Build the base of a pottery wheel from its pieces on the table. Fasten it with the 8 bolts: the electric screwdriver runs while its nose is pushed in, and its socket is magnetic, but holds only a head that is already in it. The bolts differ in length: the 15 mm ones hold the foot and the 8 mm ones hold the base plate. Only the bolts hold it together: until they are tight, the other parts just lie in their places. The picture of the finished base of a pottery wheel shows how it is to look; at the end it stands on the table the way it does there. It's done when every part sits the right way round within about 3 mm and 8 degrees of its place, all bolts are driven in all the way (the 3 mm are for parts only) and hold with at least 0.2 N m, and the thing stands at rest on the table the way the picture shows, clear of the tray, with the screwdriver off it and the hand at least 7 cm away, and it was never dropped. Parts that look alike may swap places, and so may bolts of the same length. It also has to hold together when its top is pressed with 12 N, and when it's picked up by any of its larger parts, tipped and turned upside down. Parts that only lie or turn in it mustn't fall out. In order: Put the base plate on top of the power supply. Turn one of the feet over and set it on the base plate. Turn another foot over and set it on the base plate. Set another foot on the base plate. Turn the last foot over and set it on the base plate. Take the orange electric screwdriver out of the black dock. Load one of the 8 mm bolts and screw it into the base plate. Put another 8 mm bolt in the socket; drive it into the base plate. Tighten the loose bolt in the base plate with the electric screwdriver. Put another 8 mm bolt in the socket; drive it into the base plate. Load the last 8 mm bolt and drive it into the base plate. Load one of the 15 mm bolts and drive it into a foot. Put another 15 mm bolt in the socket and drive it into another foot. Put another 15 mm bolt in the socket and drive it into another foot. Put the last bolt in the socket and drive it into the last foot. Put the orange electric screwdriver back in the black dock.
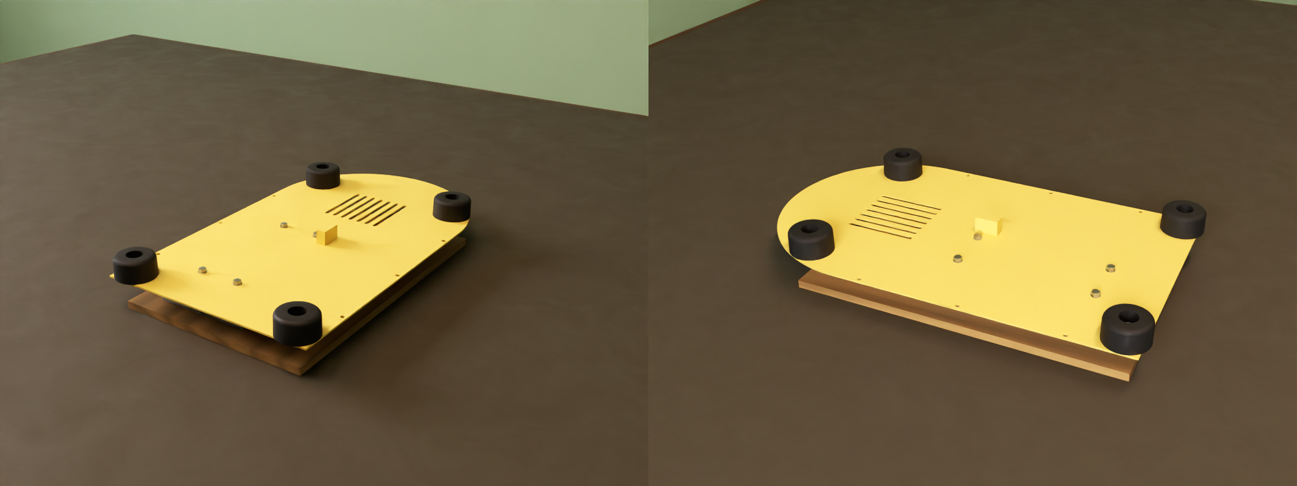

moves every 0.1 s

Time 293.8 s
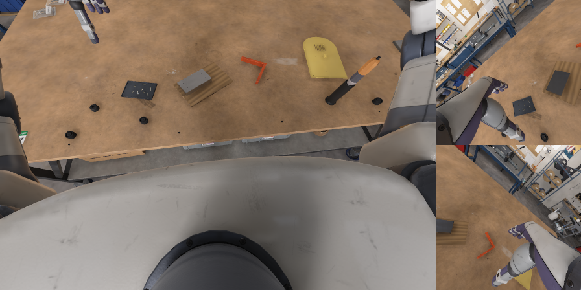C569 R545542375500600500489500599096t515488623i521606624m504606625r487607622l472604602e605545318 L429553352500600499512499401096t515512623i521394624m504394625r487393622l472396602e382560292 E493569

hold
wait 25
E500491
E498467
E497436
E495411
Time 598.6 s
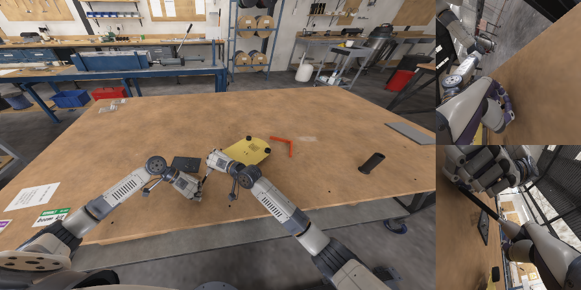C542 R492626367476556580411455505000t535565602i520538568m505537568r491533564l478531561e580620269 L478644333537587533427505568000t518459605i519446607m506455563r490457556l478458551e391610277 E512542

R496506496
R496507495
R496507496t499502499l500508486
hold
Rt500501500 L501500501
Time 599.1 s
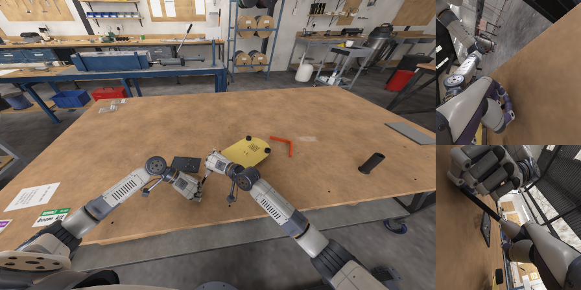C542 R491627366475556579411455505000t534565602i520538568m505537568r491533564l478531561e579621269 L477644333537587533427505568000t518459605i519447607m506455563r490457556l478458551e391610277 E512542

Rt500501499 Lt500497499
Rl500509486
R500502498 Li500501500m500500501r500500501l501500501
R501500499 Lm500500502
R501499500 Lt499500500i500499501m500501504r500502502l501502502
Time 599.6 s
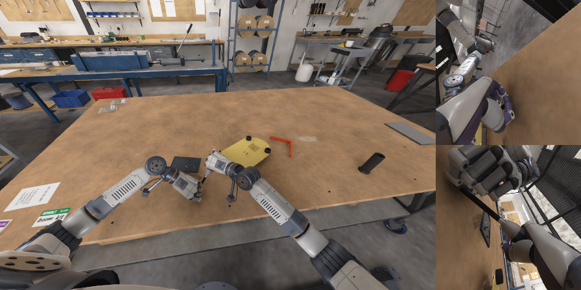C542 R491627366476557579411455505000t535564602i520538568m505537568r491533564l478531561e579621269 L477644333537587533427505568000t519458605i519448606m506455563r490457557l479458551e391610277 E512542

R501499500l501509486 Lt499505501i499495502m500501504r500502506l501502505
R501500499t499502499 Lt499507501i499493502m500501508r500501505l500501504
R501500500 L501499501t499508501i499493501m500500505r500501504l500501503
R501499500 Lt499507501i499494501r500500502l500500502
R502497501 L500498500m500500502r500500502
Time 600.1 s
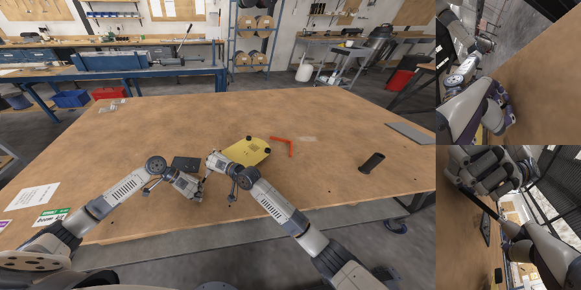C542 R491627366476556579411455505000t535564602i520538568m505537568r491533564l479531561e579621269 L478644334537587533427505568003t518466606i518440608m506456571r490460563l479461556e391610277 E512542

R503495502t499503499l500508486 L500495500t500501500i500499500m500500502r500500502l500500502
R504494503m500509491 L500491500t500499500i500501500m500500502r500500502l500500502
R504493504t499503498 L500485500m500500502r500500502
R504494505 L500480499l500500502
R503495504 L500477499
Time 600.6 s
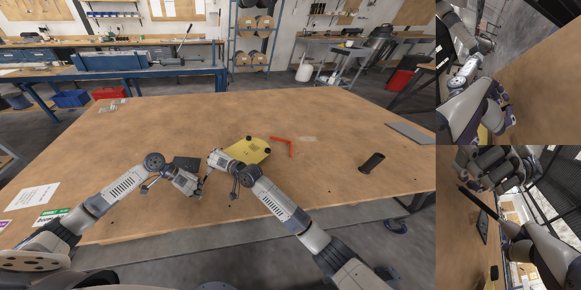C542 R493624368476556579411455505000t535565602i520538568m506537568r491533564l478531561e581619270 L478638333537587533427505568003t517467606i518440608m506457574r490459566l479461559e390609278 E512542

R502496502r499510488 L501480499
R501497501t499503498l500508486 L500488500
L500496500
Rm500509490
hold
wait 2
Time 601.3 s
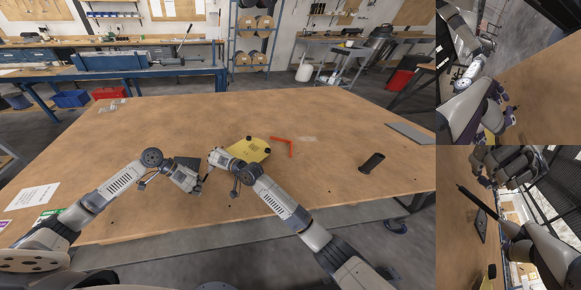C542 R494623369476556580411455505000t535565602i520538568m506537568r491532563l478531561e581619271 L478633333537587533427505568003t517467606i518440608m506457574r490459566l479461560e390607280 E512542

hold
hold
Rt498504498
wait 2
Rt500501499
hold
Rt500500499
hold
Rt499501499
Rt499502499
hold
Rr499511489
Rt499502499 L499499501500499500500
